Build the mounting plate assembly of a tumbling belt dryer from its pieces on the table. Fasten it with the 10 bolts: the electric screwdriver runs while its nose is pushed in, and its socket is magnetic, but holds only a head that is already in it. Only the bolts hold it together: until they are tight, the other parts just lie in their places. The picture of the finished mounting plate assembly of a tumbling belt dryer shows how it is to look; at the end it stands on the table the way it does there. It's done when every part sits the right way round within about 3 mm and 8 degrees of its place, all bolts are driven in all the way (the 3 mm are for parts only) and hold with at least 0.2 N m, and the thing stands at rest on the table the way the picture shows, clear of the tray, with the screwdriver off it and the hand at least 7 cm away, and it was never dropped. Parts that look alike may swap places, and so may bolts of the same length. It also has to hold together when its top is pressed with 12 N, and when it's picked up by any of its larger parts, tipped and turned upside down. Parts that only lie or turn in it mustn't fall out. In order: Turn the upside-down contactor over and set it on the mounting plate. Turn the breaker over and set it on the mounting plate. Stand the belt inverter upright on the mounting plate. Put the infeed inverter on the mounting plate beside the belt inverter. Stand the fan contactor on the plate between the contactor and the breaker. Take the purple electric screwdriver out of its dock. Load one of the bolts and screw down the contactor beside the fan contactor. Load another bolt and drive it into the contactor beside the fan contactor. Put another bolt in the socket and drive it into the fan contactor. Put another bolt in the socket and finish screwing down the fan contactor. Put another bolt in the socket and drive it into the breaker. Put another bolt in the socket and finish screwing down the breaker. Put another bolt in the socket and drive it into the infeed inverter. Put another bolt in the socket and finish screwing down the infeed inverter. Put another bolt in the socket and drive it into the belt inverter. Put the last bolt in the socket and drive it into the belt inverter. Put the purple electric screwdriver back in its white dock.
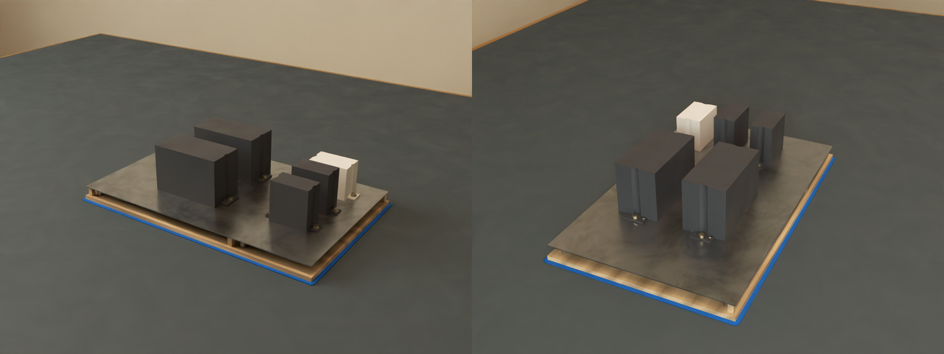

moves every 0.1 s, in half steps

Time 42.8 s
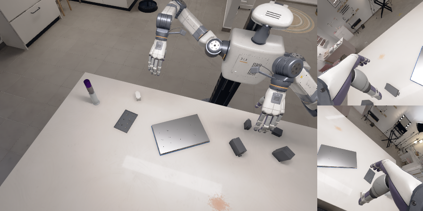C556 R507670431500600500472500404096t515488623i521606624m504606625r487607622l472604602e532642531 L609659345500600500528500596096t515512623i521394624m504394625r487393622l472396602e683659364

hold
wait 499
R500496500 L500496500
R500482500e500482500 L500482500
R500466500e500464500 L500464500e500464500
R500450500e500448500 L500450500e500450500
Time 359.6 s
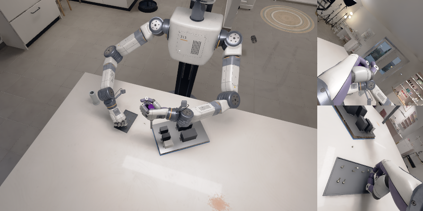C556 R448749384494599491567497425000t518541606i519554607m507544567r490542559l479541554e430698486 L485671375432491572572511569000t543435600i520461576m505461575r490464573l474461572e604700397

R508486502494496502500 Lt491499501
R512482504490494504500 Lr502494473
R518478504486492506500
R520478504482490508500
R526478506476486510500 Lt492500502
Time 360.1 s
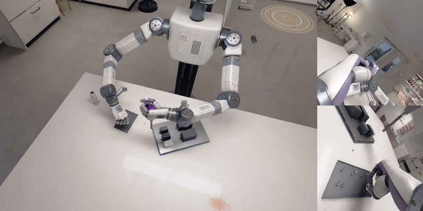C556 R452745384491598481571493430000t518541606i519554607m507544567r490542559l479541554e429698489 L485671375432491572572511569000t543434599i520461576m505461575r490464573l474461572e604700397

R528480506474484512500
R532480508472482512500 Lm502498477
R534480508472482512500 Li500497477
R532482508472482514500
R532482506472482514500
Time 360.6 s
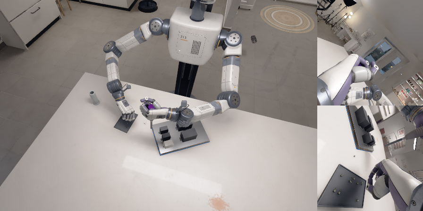C556 R459739385485589456582486444000t518541606i519554607m507544567r490542559l479541554e428698497 L485671375432491572572511569000t543434599i520461576m505461575r490464573l474461572e604700397

R532482506472482512500 Lt491500502r501494473
R532484506472482512500 Li501497477
R532486506472482512500
R532484506470482512500
R532484506470482512500
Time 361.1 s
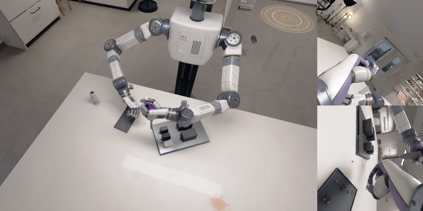C556 R467734386485573433591484462000t518541606i519554607m507544567r490542559l479541554e428698503 L485671375432491572572511569000t543434599i520461576m505461575r490464573l474461572e604700397

R532484506472482512500
R532482506472482514500
R532482506472482514500 Lt491500503
R530482506470482512500
R530482506470482512500
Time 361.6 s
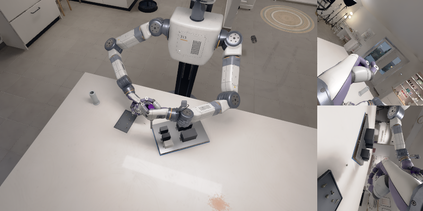C556 R475729386490552415597487481000t518541606i519554607m507544567r490542559l479541554e428699507 L485671375432491572572511569000t543435600i520461576m505461575r490464573l474461572e604700397

R528482504472482512500
R530486502472482514500
R530486502472484512500 Lt491500501
R528486504474484512500 Li502497477
R522486504478486510500 Lr500495473
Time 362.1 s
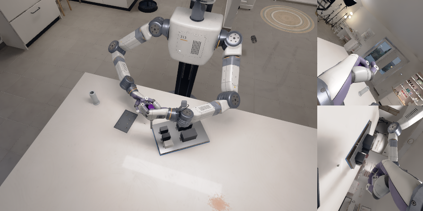C556 R483724387499529404600495497000t518541606i519554607m507544567r490542559l479541554e433706510 L485671375432491572572511569000t543435600i520461576m505461575r490464573l474461572e604700397

R518490504482488508500 Lm501498477
R514494502488492506500
R510496500492496504500 Li501497477
R506498500496498502500
Lt491500502
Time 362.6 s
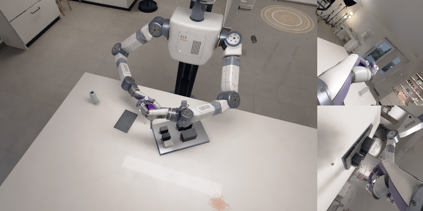C556 R486722387504520402600499504000t518541606i519554607m507544567r490542559l479541554e437711510 L485671375432491572572511569000t543435600i520461576m505461575r490464573l474461572e604700397

Lr501494473
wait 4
Lt491499502
hold
Lr502494473
hold
hold
hold
Li500497477
hold
hold
Ri501497498 Lm502498477
Li501497477r501494473
hold
hold
